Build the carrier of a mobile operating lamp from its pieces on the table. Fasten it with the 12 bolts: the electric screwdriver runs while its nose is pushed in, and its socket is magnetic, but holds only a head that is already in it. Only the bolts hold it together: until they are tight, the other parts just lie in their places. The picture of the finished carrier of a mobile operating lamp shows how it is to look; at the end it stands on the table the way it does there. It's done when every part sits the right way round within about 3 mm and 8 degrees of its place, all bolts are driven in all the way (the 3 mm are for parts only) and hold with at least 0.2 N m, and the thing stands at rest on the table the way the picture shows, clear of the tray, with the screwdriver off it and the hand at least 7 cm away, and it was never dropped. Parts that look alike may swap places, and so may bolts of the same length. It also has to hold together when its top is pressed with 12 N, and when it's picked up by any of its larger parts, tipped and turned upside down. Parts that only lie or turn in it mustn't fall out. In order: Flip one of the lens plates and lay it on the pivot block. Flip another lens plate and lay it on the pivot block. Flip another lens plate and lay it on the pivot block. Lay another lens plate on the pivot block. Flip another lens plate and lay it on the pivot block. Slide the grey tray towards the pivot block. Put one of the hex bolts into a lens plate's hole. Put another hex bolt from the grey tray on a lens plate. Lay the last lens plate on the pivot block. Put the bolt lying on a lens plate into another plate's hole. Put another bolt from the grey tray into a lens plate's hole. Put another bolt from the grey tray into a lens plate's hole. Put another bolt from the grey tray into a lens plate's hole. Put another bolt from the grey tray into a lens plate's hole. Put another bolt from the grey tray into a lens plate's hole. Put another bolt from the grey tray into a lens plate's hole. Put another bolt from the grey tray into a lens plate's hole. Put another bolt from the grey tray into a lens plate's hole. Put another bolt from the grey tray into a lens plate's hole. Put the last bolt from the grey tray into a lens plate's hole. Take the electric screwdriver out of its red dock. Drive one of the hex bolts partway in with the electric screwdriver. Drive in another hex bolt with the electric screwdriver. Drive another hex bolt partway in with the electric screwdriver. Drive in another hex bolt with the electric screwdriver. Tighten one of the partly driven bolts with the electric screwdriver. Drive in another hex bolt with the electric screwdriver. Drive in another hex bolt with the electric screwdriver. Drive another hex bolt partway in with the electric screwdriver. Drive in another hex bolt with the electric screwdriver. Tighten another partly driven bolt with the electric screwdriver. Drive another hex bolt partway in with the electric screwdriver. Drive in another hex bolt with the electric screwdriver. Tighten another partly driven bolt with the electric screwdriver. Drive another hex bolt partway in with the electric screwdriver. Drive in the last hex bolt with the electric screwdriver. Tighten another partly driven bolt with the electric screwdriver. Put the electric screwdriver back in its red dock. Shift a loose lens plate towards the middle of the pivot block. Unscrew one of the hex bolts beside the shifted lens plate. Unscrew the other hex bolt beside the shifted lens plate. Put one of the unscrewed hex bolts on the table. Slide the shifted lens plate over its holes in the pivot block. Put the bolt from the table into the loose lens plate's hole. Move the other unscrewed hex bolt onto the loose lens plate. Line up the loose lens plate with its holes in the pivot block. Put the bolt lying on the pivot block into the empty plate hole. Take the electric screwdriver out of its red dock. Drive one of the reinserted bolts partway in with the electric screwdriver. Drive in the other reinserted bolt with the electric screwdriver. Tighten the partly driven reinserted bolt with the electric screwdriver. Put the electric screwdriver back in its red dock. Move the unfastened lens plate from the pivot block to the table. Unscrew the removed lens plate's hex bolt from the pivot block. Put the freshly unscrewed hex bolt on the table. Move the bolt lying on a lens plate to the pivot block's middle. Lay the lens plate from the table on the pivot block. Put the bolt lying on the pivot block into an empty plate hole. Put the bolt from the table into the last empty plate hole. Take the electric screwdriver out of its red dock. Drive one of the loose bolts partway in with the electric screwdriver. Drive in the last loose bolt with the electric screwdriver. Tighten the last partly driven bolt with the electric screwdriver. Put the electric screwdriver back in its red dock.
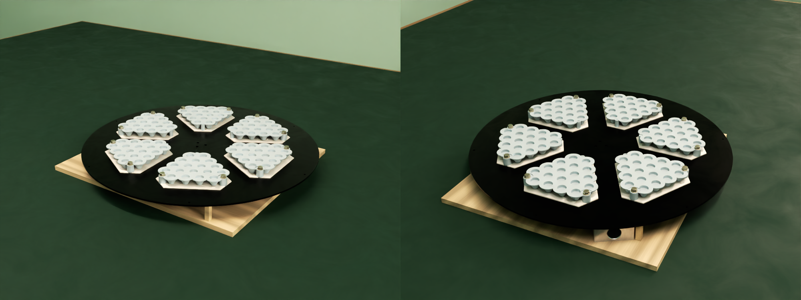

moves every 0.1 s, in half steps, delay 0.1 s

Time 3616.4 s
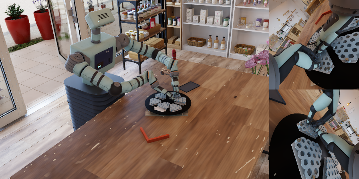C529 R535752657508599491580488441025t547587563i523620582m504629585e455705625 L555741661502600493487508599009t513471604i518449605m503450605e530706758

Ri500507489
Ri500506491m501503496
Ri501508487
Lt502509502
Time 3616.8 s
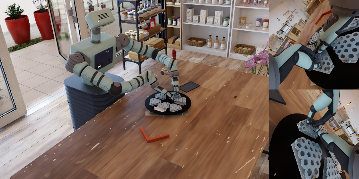C529 R535752657508599491580488441024t547587563i522620583m504629586e455705625 L555741661502600493487508599009t513471604i518449605m503450605e530706758

hold
Ri501509486
Rm502503496
Ri501509485
Ri501509485
Ri501509485 Lt502510502
Ri501508484
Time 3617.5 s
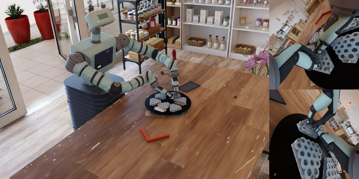C529 R535752657508599491580488441025t547587563i522620583m504629585e455705625 L555741661502600493487508599009t513471604i518449605m503450605e530706758

hold
Ri501508485m502503497
Ri502511481
Ri501510486m501502497
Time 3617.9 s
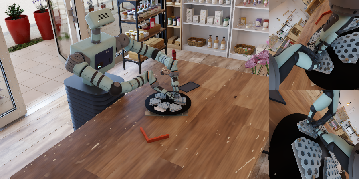C529 R535752657508599491580488441024t547587563i522618580m504630585e455705625 L555741661502600493487508599009t512472604i518449605m503450605e530706758

Ri501510487m501503495
hold
Ri501511488m501502498
hold
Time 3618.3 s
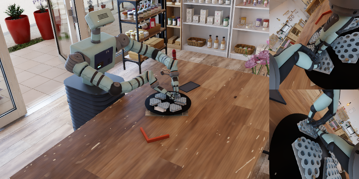C529 R535752657508599491580488442024t547587563i522619580m504630584e455706625 L555741661502600493487508599009t512472604i518449605m503450605e530706758

hold
Ri501510486
Rm501501498
Ri501509487
hold
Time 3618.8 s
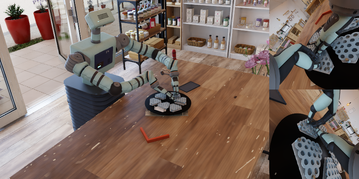C529 R535752657508599490580488442025t547587563i522620582m504629585e455705625 L555741661502600493487508599009t512472604i518449605m503450605e530706758

hold
Ri502509486m501501499 L497524500
R507490496
Ri502509485
R507490496i502511483
R506490494
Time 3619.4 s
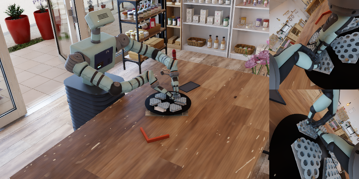C529 R535751657508599491580488441024t547587563i522619583m503628586e456705625 L555741661502600493487508599009t512472604i518449605m503450605e530706757

R506488494 Lt503509502
R507488496i502511481 Lt503509503
R509490494
Ri503512481
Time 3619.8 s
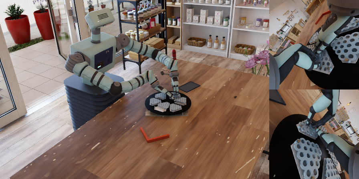C529 R535751657508599491580488441023t547587563i522619584m503628587e456705625 L555741661502600493487508599009t512471605i518449605m503450605e530706757

Ri503513479m502503497
Lt503510502
Ri503512480m502503496
Ri503511482m502502497
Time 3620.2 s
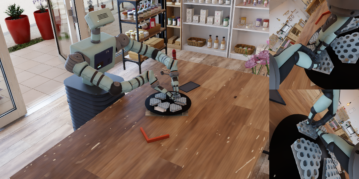C529 R535751657508599491580488441024t547587563i522619583m503628587e456705625 L555741661502600493487508599009t512471605i518449605m503450605e530706757

Ri504512480
Ri503512482m502504496
Ri503512481 Lt503510501
Ri503513481m502504495
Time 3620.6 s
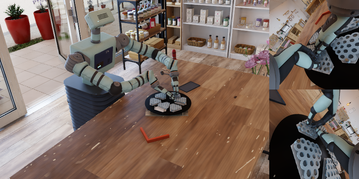C529 R535751657508599491580488441023t547587563i522617583m504628587e456705625 L555741661502600493487508599009t512471605i518449605m503450605e530706757

Ri503513480
Ri503514479 Lt503510502
Ri503513481m502504495
Ri503514479
Ri503513481m502504495
Ri503514479
Ri503513481
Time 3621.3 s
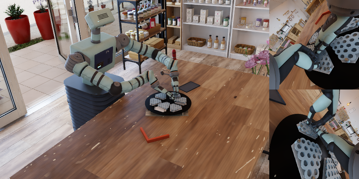C529 R535751657508599491580488441023t547587563i522618582m504629586e456705625 L555741661502600493487508599009t512471604i518449605m503450605e530706757

Ri503514479
Ri503513481
Ri503513480
Ri503513481
hold
Lt504511503
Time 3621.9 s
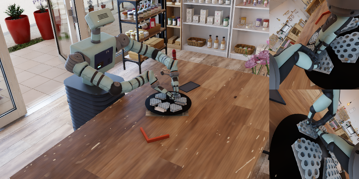C529 R535751657508599491580488441024t547587563i523619582m504629585e456705625 L555741661502600492487508599009t512471604i518449605m503450605e530706757

Ri502511483m502503496
hold
hold
Ri502511483
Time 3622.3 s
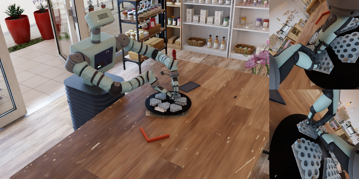C529 R535751657508599491580488441024t547587563i523619583m504629586e456705625 L555741661502600492487508599009t512471604i518449605m503450605e530706757

Ri501511484
hold
hold
Ri501511485
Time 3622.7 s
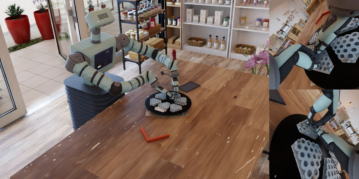C529 R535751657508599491580488441024t547587563i523619583m504629586e456705625 L555741661502600492487508599009t512471604i518449605m503450605e530706757

hold
Ri501510486
Ri501511483
Ri500511483
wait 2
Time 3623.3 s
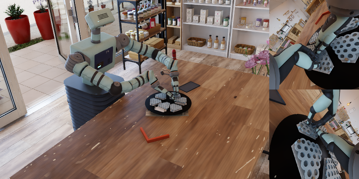C529 R535751657508599491580488441024t547587563i523619583m503629586e456705625 L555741661502600492487508599009t512471604i518449605m503450605e530706757

hold
hold
hold
Lt504512502
hold
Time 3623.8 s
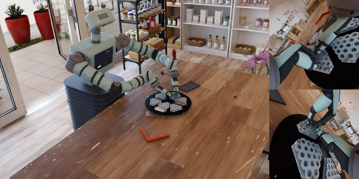C529 R535751657508599491580488441024t547587563i523619583m503629586e456705625 L555741661502600492487508599009t512471604i518449605m503450605e530706757

Rm503504495
Lt504512503
hold
Ri500511483
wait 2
Ri499512483
hold
Ri499511484m503504495
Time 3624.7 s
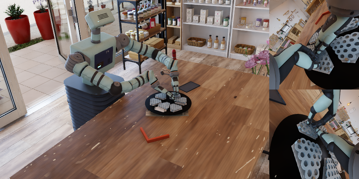C529 R535751657508599491580488441024t547587563i523619583m503629586e456705625 L555741661502600492487508599009t512471604i518449605m503450605e530706757

hold
L497526500
Ri499510486 L497528500t504513502
L496530501
Ri499510487
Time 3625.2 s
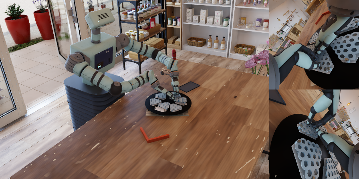C529 R535751657508599491580488442024t547587563i523619583m503629586e456705625 L555741661502600492487508599009t512471604i518449605m503450605e530706757

hold
Ri499510486
Ri499510485 L497530500t505513503
hold
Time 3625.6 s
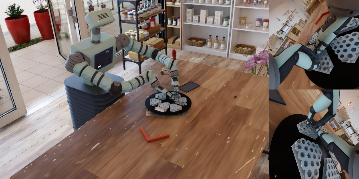C529 R535751657508599491580488441024t547587563i522619583m503629586e456705625 L555741661502600492487508599009t512471604i518449605m503450605e530706757

Rm504504494
hold
Ri499510484
hold
Ri499511483m503505494
L497528500
hold
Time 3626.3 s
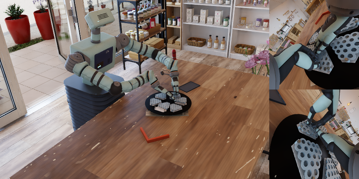C529 R535751657508599491580488441024t547587563i522619583m504629585e456705625 L555741661502600493487508599009t512471604i518449605m503450605e530706757

Ri499511483m504504496 L497530500
Ri499511482
Rm504504495 L496530501
hold
Ri499511481
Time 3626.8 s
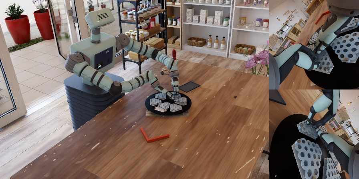C529 R535751657508599491580488441024t547587563i522620583m504629586e456705625 L555741661502600493487508599009t512471604i518449605m503450605e530706757

Rm503505494 Le504490507
hold
Ri500512480m503505493
hold
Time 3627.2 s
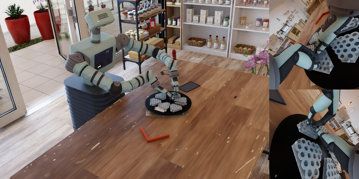C529 R535751657508599491580489441025t547587563i522620583m504629586e456705625 L555741661502600493487508599009t512471604i518449605m503450605e532703758

R506488494m503504494
Ri500511481m503505493
R503486494i500512480m503504494
Ri500512479m503505493
R504484496m503504494 Lt504514503
Rm502504493
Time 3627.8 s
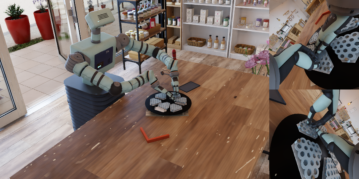C529 R535751657507599491580489442025t547587563i523620582m504630585e456705625 L555741661502600493487508599009t512471604i518449605m503450605e532703758

R504484496
Ri499512478m502504493
R504484496m502503494
Rm502504492
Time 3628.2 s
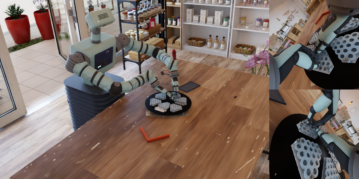C529 R535751657506599492581490442025t547587563i523620582m505629585e456705625 L555741660502600492487508599009t512471604i518449605m503450605e532703758

Rm501503494
Ri499512479m501504492
Ri499511479m501503493 Lt504513503
Rm501504491
Ri498511481m501504490
Rm501504492
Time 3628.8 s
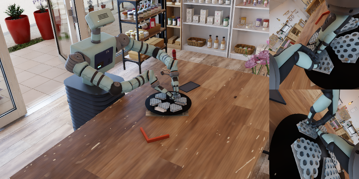C529 R535751657506599492581490442025t547587563i523620582m504629584e456705625 L555741660502600492487508599009t512471605i518449605m503450605e532703758

Ri498510481
Ri498510482m501505494
Ri498509483m501505495 Lt504514502
Ri498509483
Ri498508484m501505496
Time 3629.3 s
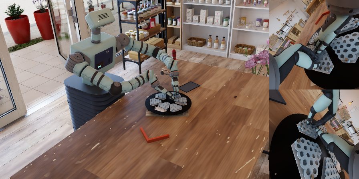C529 R535751657506599492581490442024t547587563i523620582m504628583e456705625 L555741660502600493487508599009t512471604i518449605m503450605e532703758

Ri498508484
Ri498508485
Ri498509485m502504495
Ri498509486
